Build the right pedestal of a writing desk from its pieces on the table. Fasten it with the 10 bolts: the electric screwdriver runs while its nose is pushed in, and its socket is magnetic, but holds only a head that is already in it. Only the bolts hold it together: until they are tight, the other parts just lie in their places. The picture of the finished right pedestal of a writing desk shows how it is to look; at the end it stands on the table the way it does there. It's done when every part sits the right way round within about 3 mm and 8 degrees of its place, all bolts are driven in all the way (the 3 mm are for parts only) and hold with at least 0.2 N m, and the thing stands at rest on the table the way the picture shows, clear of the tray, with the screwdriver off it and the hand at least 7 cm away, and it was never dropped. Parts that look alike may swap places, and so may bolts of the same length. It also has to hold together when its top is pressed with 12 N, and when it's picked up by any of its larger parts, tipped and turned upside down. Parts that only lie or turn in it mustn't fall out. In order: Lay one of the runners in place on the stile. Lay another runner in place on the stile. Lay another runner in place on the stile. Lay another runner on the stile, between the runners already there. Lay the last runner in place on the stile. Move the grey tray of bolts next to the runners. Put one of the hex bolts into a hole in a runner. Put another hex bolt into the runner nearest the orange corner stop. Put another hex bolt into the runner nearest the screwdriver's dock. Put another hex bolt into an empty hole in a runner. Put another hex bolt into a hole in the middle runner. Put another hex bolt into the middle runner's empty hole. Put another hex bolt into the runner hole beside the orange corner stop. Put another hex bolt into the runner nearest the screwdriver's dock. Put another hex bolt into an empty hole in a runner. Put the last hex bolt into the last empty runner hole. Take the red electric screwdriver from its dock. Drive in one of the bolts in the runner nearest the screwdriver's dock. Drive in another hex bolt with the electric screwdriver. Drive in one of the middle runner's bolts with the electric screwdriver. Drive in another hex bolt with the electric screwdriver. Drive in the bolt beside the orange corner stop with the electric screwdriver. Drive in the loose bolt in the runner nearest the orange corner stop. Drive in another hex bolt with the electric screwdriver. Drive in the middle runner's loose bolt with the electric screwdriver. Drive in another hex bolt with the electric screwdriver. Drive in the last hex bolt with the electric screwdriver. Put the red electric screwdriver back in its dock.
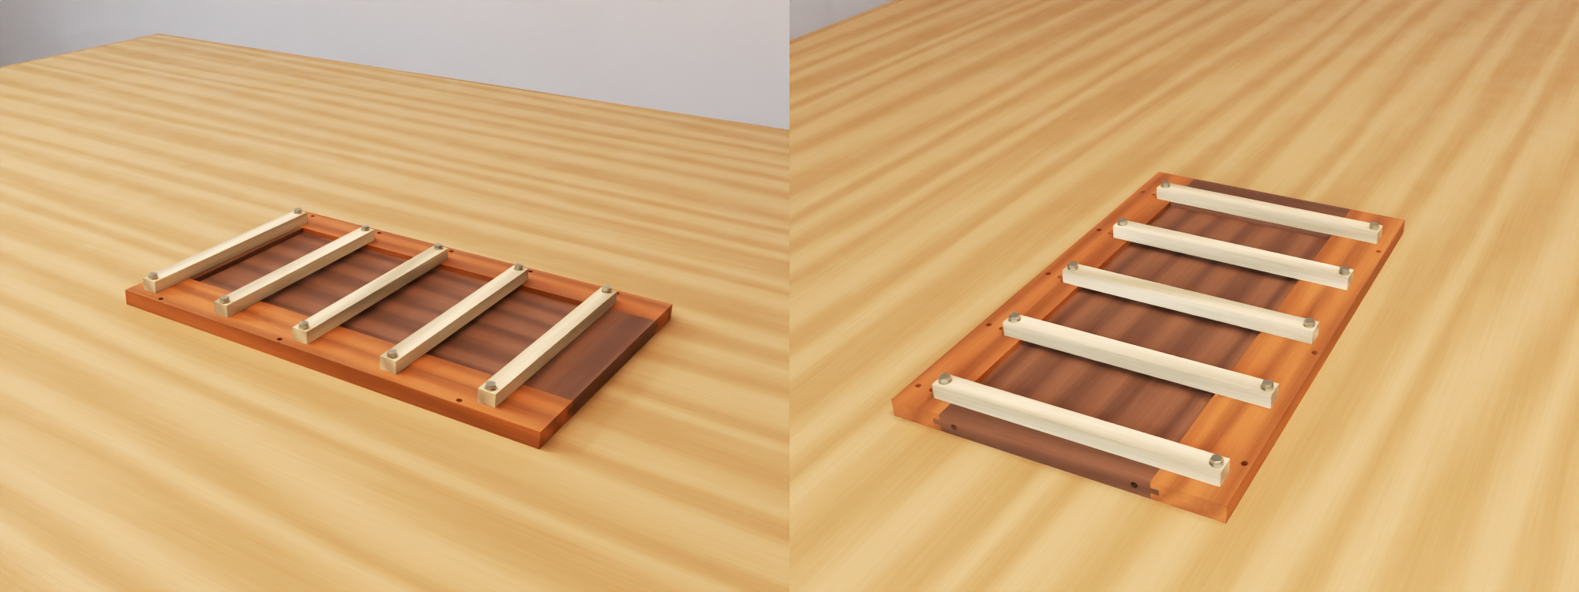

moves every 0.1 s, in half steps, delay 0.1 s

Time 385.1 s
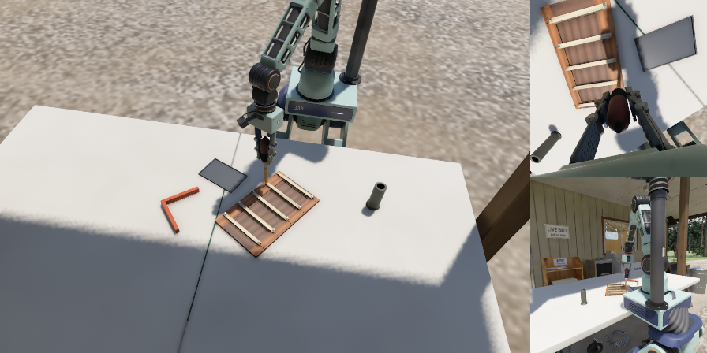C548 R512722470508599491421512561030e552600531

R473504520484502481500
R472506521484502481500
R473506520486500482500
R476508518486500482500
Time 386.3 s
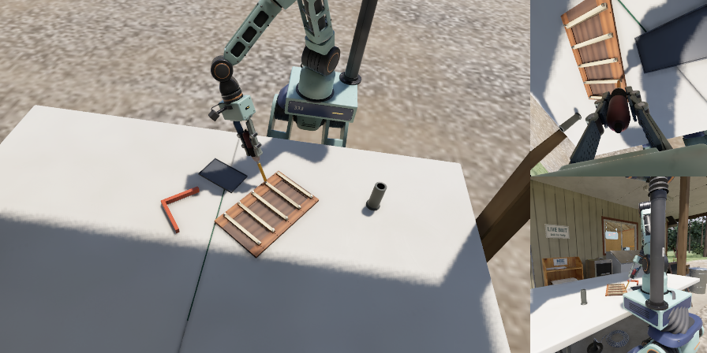C548 R502723477536588470430547554030e536603530

R496480481509500510500
R496484471513500516500
R497486463515500521500
R499488459517500522500
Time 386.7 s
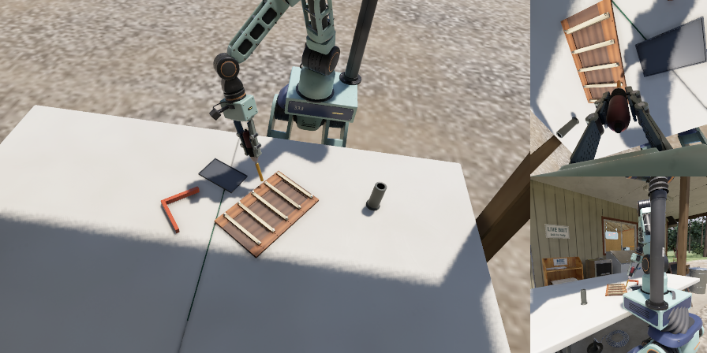C548 R501719472528593476426536557030e540602531

R497488458519500522500
R497490458517500524500
R498492461515500523500
R499496465515500521500
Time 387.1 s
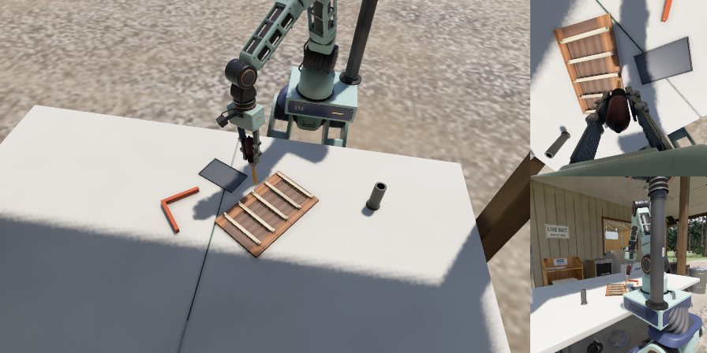C548 R501717463511599489422515561030e546602526

R499500470515500517500
R500504478508500512500
R498508489503500508500
R500506496
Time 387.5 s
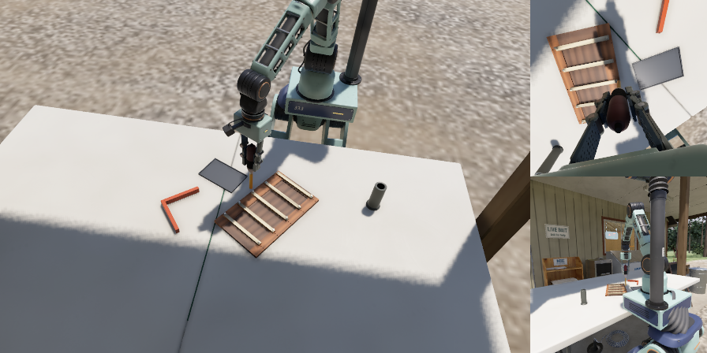C548 R501717457500600498421501562030e550605519

R501504498
hold
hold
hold
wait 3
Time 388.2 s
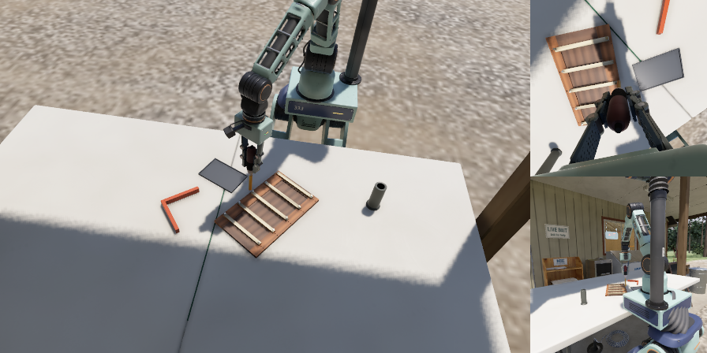C548 R500718457499600498421500561030e550605519

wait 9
R503498499
R508498497
R512500496
R512502496
R510502497
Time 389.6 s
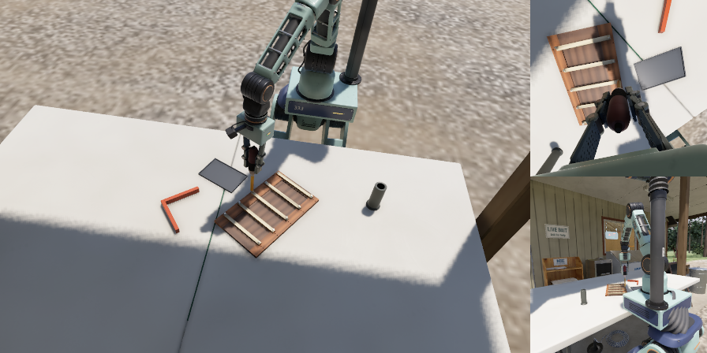C548 R502718456499600498421500561030e550605519

hold
R502502501
R499504502
R499506502
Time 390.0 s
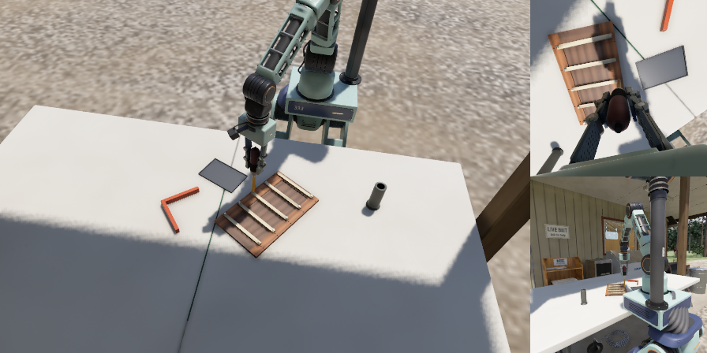C548 R503719456499600498421500561030e551605518

R499506502
R499508502
R499510502
R500512500
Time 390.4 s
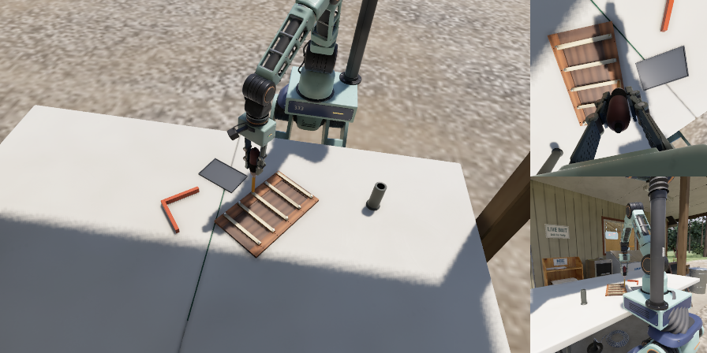C548 R503720456499600498421501561030e550605518

hold
R502510501
hold
R500508500
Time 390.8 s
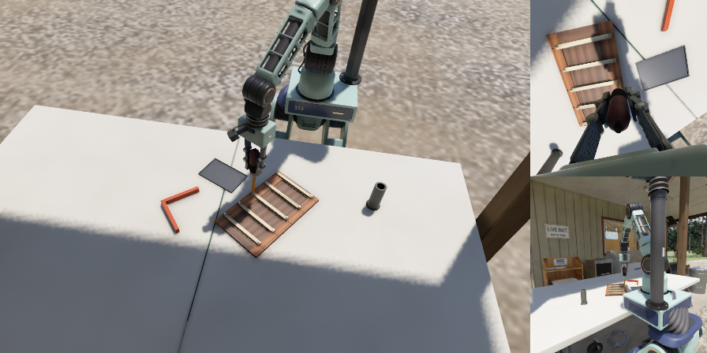C548 R503720456499600498421500561030e550605518

hold
hold
hold
hold
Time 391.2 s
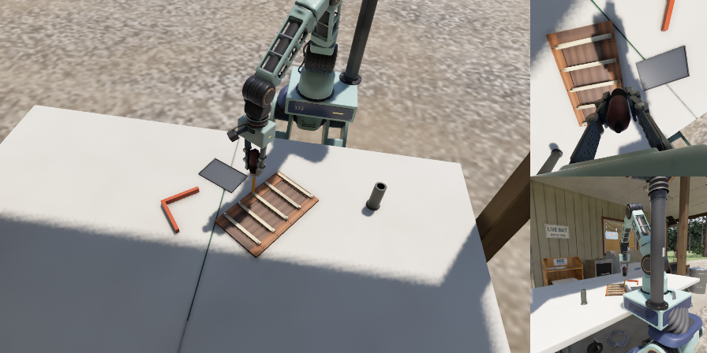C548 R503721456499600498421500561030e550606517

hold
hold
hold
hold
